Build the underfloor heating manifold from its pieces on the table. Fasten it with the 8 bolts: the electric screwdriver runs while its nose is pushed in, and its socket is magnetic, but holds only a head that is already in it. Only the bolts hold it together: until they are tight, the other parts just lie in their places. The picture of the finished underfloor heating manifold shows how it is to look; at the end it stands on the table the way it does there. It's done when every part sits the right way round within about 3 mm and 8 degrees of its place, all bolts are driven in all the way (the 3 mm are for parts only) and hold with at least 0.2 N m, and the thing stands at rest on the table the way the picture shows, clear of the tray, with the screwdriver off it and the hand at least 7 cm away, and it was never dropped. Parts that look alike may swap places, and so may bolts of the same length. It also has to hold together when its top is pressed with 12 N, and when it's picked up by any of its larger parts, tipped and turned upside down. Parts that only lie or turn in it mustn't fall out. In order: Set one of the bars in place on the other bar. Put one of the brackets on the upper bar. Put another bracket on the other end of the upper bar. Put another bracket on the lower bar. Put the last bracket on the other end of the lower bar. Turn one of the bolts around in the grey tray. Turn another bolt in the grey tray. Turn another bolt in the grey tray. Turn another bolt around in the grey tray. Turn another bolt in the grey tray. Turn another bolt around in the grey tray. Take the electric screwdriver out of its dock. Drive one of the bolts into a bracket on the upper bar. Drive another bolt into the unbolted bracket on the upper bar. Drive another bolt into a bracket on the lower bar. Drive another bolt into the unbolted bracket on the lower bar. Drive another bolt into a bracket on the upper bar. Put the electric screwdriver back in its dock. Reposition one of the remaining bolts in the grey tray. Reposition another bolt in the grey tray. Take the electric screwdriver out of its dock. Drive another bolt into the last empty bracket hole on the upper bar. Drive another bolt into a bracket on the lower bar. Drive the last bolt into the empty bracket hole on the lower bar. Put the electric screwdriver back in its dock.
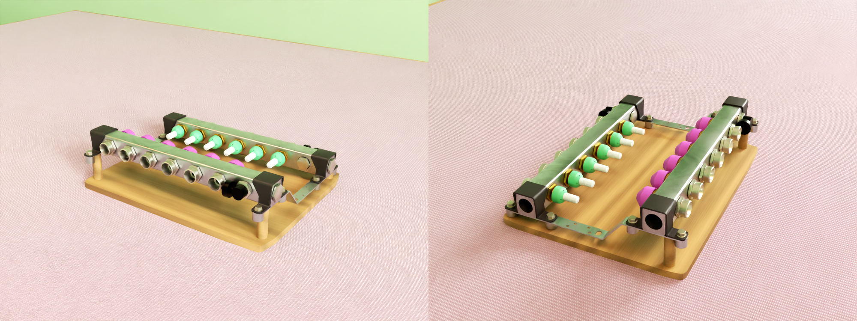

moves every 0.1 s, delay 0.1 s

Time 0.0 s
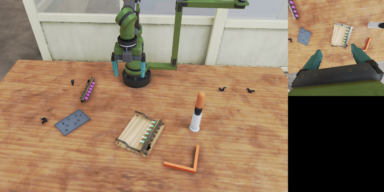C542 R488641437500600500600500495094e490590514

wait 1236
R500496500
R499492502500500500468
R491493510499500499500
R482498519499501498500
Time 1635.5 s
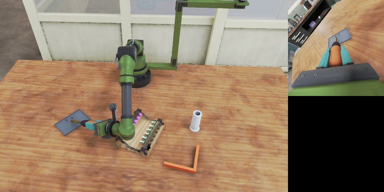C542 R442700425424541550564540565032e485633460

R495501500
R491503501
R487505502
R487505503
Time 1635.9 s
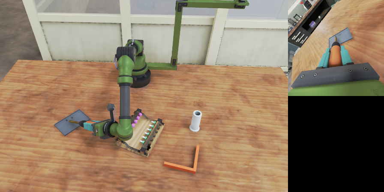C542 R438702425424541550564540565032e483634460

R490504504
R494502503
hold
hold
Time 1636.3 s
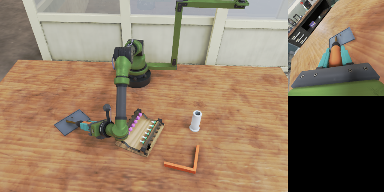C542 R435703426424541550564540565032e481634460

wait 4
R500499501
R498499503
R497499505
R496499505
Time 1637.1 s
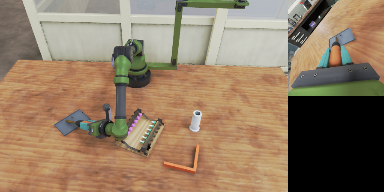C542 R434703427424541550564540565032e480633461

R495499504
R496499503
R498500502
R498499501
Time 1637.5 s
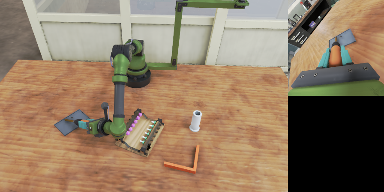C542 R433703429424541550564540565032e479632461

R498499501
R498499501
R498500501
hold
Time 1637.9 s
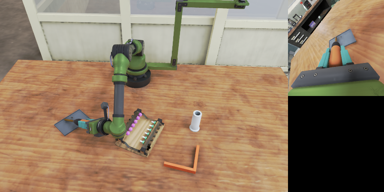C542 R432702429424541550564540565032e479631461

hold
R500499499
R503497496
R509494493
R512493491
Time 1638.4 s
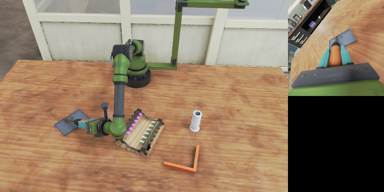C542 R435701427424541550564540565032e481632461

R511494492
R507495495
R504497498
hold
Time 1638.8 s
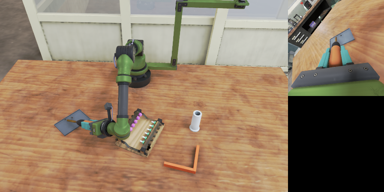C542 R437700425424541550564540565032e483632460

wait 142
R500499500
R501495500502499500500
R501491501504497498500e498494503
R503491503511492494500
R504493505518487489500
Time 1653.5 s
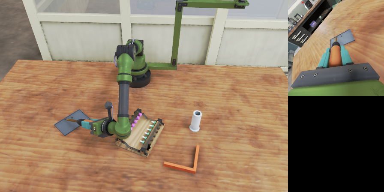C542 R438697425423541549562532572032e483630462

R506498505521486488500
R506504504519487490500
R505508503513491493500
R503508502507495496500
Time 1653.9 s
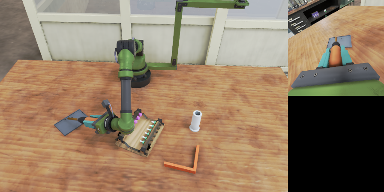C542 R440698427420540545550504586032e484627463

R501506501
hold
hold
hold
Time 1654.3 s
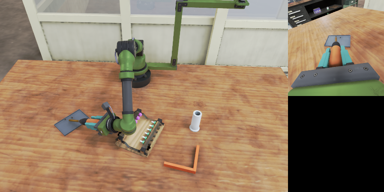C542 R440700427420541544548500588032e484628463

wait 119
R500499500497502502500
R500500501492504505500
R501500502485507509500
R501499502479509512500
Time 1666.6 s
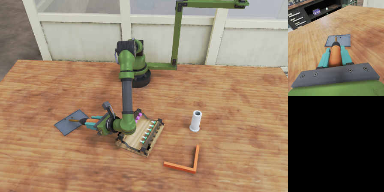C542 R441700428420541544552510585032e484628463

R501498501480509511500e496498502
R501499501485507508500
R501500501492504505500
R501500500497502502500
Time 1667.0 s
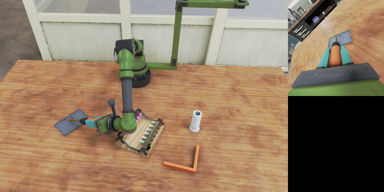C542 R441700428419541543558538572032e483627463

hold
hold
hold
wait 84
R498500501
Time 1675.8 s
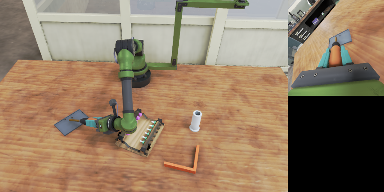C542 R441700428420541543558539571032e483627463

R496501502
R492503504
R489504505
R489504506
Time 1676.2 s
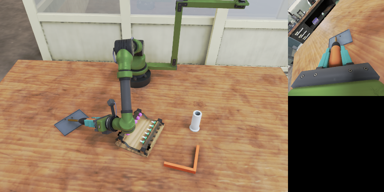C542 R438701430420541543558539571032e481627464

R491504506
R494502504
R497501502
hold
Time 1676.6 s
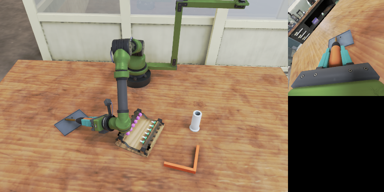C542 R435702431420541543558539571032e479627464

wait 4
R500499500
R498499500
R496499500
R496499500
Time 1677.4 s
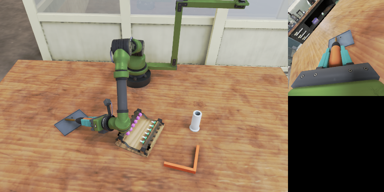C542 R434703431420541543558539571032e479627464

R497499501
hold
R498500501
hold
hold
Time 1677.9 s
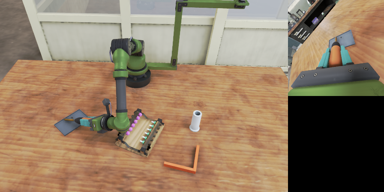C542 R434702431420541543558539571032e479627464

R501499501
R504497499
R510494495
R514492492
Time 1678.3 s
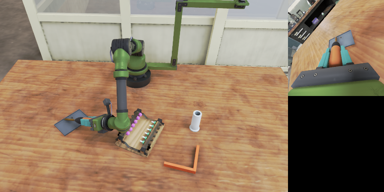C542 R436701431420541543558539571032e480627464

R513493493
R509494495
R505496498
hold
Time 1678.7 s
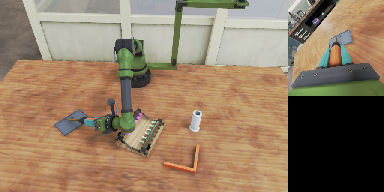C542 R440699428420541543558539571032e483626464

hold
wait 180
R501495499501499501500
R502490498502497501500
R507483497505490502500
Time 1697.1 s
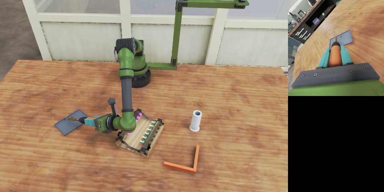C542 R440697428419540542557539573032e484625464

R513478496510483504500
R519475494515477506500e520483511
R522476493519474509500
R524480493521475511500
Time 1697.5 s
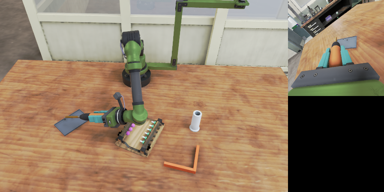C542 R447687426406526520527525593032e492618469

R523485493520478513500
R520492494516483512500
R515499496512488510500
R508504498508494507500
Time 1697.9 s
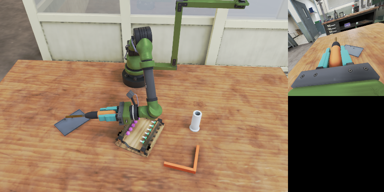C542 R456684423400506497497501600032e502618470

R503506499
R501504500
hold
R500500500500499500500
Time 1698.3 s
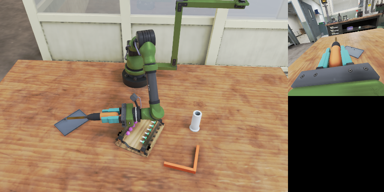C542 R457686423400505497497500600032e504620469

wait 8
R500499500
hold
hold
hold
